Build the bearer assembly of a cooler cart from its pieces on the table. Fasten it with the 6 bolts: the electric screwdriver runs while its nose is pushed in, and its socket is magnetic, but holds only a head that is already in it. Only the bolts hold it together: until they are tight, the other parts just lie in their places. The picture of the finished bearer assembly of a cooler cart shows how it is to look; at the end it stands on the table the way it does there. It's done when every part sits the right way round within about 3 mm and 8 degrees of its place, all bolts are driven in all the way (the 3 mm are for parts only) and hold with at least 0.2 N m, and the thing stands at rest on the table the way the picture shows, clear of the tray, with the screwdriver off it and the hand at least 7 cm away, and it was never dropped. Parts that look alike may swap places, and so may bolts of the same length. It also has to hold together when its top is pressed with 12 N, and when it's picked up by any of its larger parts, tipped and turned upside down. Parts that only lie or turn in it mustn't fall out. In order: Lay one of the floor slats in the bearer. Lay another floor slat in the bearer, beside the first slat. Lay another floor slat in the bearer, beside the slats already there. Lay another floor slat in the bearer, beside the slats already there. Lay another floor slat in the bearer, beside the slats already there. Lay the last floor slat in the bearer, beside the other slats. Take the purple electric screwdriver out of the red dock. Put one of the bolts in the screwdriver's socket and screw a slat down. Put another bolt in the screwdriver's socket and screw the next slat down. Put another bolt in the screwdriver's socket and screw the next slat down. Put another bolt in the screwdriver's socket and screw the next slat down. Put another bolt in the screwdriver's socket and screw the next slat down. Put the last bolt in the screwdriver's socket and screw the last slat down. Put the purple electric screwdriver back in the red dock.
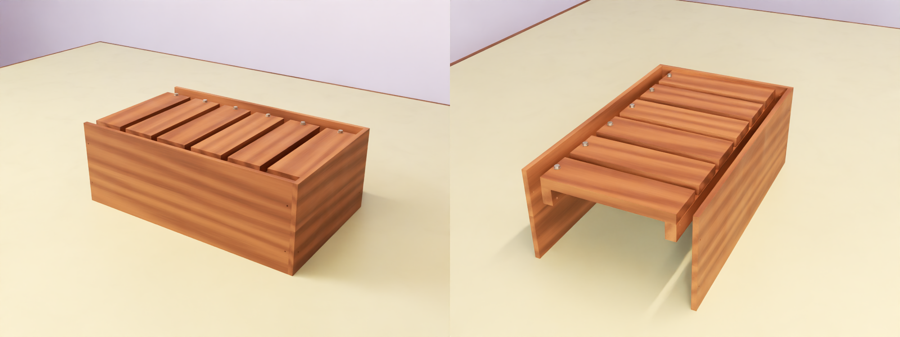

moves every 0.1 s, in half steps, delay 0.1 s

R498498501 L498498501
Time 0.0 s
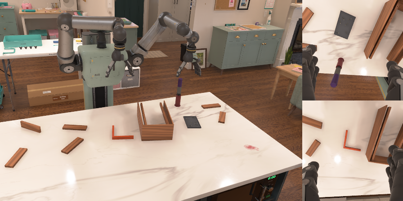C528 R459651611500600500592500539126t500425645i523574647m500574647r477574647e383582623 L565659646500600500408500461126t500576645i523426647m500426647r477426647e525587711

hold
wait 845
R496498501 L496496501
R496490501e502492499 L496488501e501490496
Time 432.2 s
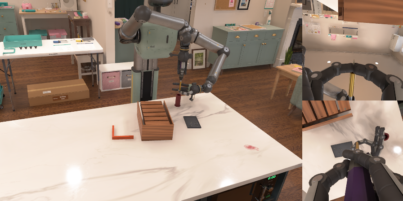C528 R558665665500600495504505600023t500489644i523492641m500530646r477492641e487571654 L557701667408499460540500408000t500509629i523412640m500495631r477412639e647651755

L498488501496500505500
L497492503
hold
R496498501
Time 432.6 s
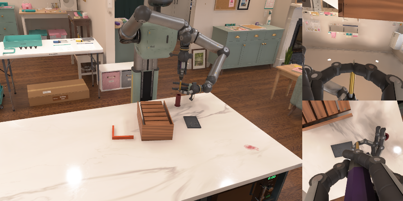C528 R558664665500600495504505600023t500489644i523492641m500530646r477492641e487571654 L557700668408496460540499408000t500509629i523412640m500495631r477412639e647652756

hold
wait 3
Lt500495496i500502501m500504498r500501501
Lt500494496i500503502m500505498r500503502
Lt500494495i500505502m500506497r500504503
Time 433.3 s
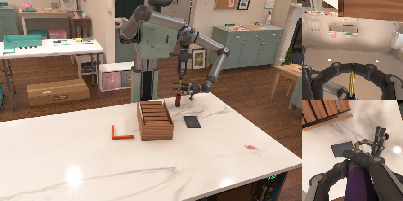C528 R557665665500600495504505600023t500490644i523492641m500531646r477492641e487571654 L557700668408496460540499408000t500509629i523412640m500495631r477412640e647652756

Li500505503r500506503
Li500505503r500507503
Ri500499499 Li500505502r500506503
Li500503501
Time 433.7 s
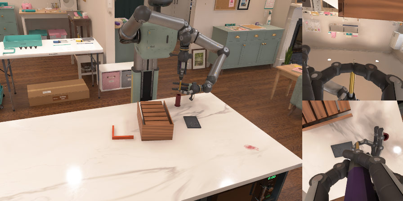C528 R557665665500600495504505600023t500490644i523492641m500531646r477492641e487571654 L557700668408496460540499408000t500509629i523418643m500495631r477419643e647652756

Li500503501
hold
Lr500501500
hold
Lr500501500
hold
hold
hold
hold
hold
hold
hold
Lm500506498
hold
Ri500500501
Rr500499500
Ri500499500
hold
hold
hold
hold
Lm500505498
hold
Ri500498499
hold
hold
Ri500499499
hold
hold
Lt500493494
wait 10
Lt500497497m500503499
Lt500499500m500501500
Lt500501500m500499500
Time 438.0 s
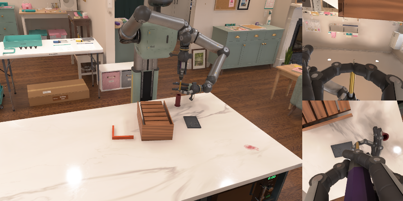C528 R557665665500600495504505600023t500489644i523492641m500530646r477492641e487571654 L557700668408496460540499408000t500509629i523422645m500495631r477423645e647652756

Rm500464486
Lt500502500m500498500
Lt500502500i500498499m500497500r500498499
Rr500499499 Lt500506500i500497499m500494500r500497499
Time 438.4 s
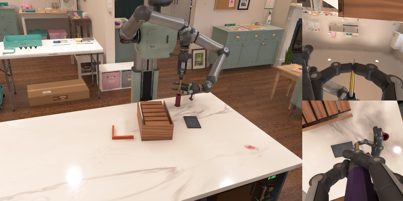C528 R557665665500600495504505600023t500489644i523492641m500530646r477492641e487571654 L557700668408496460540499408000t500510629i523422645m500494631r477423645e647652756

Lt500507500i500488493m500494500r500488494
Li500486492r500486492
Lt500503500i500487492r500486492
Lt500499500i500489492r500488492
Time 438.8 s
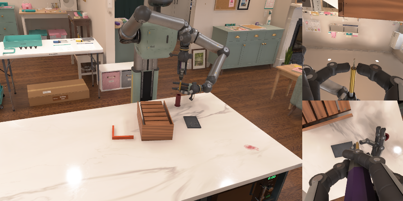C528 R557665665500600495504505600023t500489644i523492641m500530646r477491641e487571654 L557700668408496460540499408010t500516629i523410638m500488631r477411639e647652756

Lt500497500i500490493r500491493
L499500502r500493494
L501500502r500495496
L511500505i500498498
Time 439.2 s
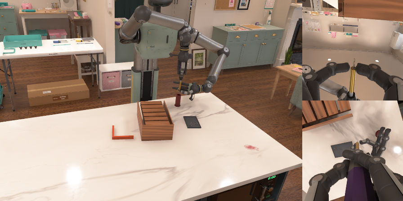C528 R557665665500600495504505600023t500489644i523492641m500530646r477491641e487571654 L558700668408496460540499408009t500514629i523399630m500488631r477400631e647652756

L524500511
R492494498500498500500 L536502513500500494500
R485488493500496500500r500501500 L544508507499500481500
R470484481500492500500 L545516490496502465500
